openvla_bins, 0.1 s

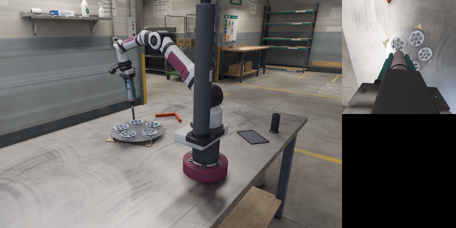R -203 -98 1245, 14 89 43, 70 22 -68, 32. Camera 510, -1 -94 -33

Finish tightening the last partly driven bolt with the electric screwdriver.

126 129 132 127 128 131 0
